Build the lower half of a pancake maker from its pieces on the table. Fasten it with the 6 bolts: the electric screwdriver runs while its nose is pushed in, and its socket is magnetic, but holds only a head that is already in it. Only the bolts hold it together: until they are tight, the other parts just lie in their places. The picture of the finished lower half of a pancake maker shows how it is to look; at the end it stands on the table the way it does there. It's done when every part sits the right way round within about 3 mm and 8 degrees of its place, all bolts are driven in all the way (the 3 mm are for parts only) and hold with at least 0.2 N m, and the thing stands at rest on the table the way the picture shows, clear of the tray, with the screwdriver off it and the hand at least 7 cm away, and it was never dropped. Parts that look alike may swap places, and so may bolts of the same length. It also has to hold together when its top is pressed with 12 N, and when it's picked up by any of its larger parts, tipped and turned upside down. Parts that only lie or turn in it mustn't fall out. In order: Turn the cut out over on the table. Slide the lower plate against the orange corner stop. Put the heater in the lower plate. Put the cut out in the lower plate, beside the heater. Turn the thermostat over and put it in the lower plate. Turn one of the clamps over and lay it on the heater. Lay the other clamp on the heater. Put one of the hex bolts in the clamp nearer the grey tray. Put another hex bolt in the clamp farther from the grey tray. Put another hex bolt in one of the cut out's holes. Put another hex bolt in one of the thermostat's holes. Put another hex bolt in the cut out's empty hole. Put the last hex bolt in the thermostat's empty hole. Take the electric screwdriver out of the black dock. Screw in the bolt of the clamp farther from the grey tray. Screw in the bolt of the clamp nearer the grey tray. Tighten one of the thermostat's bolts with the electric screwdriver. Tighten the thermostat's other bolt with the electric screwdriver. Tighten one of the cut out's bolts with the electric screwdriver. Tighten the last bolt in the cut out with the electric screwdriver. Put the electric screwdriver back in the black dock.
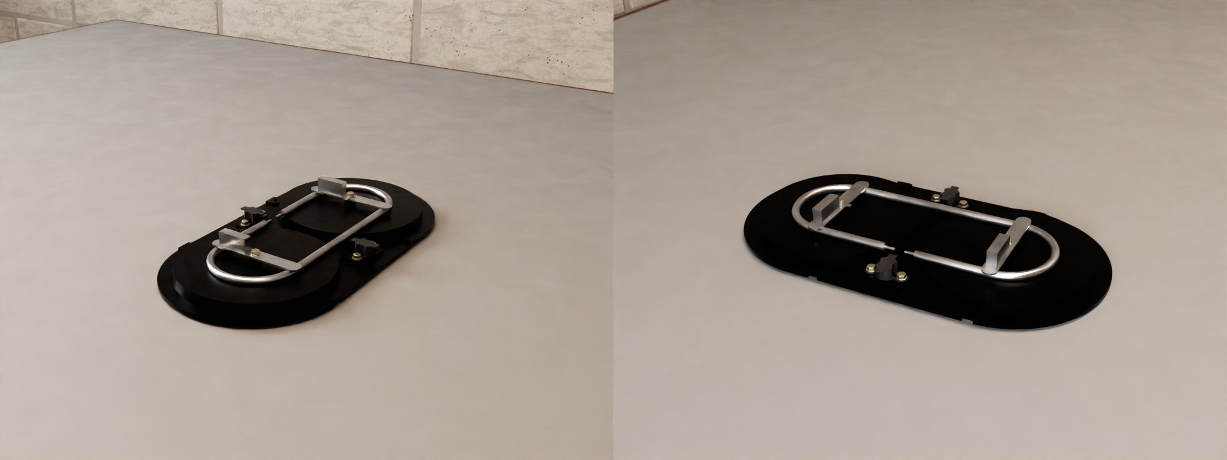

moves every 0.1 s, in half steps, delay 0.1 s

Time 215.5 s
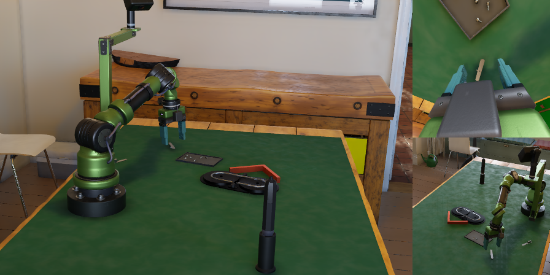C517 R473663780509600502429508430080e465587703

R491502513493428486500
R491504513491428485500e496508506
R489506514490428483500e497512508
R489508514490430483500e497514508
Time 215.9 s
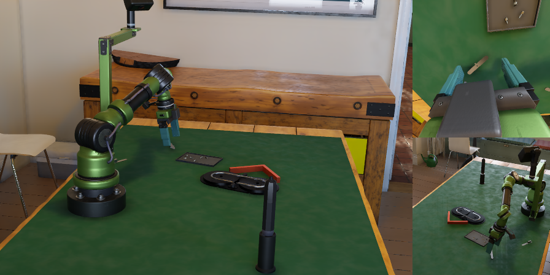C517 R471663783519598505477509403089e464588704

R489510514491440485500e497516508
R492514511490452487500e500520509
R494514507493470490500
R498512505496486495500e502514504
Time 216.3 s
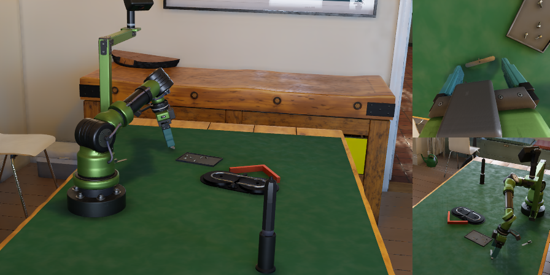C517 R469665785527596508522502402089e464592706

R501506502499494498500
hold
R500500500
hold
